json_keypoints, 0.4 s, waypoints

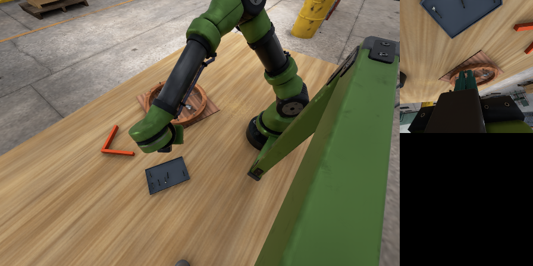R 254 300 133, 35 -39 -85, 79 61 4, 6. Camera 23 444 534, 34 -44 -83, -79 -61 0
{"arm": {"points": [212.5, 347.0, 235.8, 243.8, 292.1, 132.9, 264.4, 308.2, 134.0]}}

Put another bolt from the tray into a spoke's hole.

{"arm": {"points": [318.3, 259.0, 313.3, 318.6, 237.8, 194.5, 342.3, 246.1, 195.7]}}
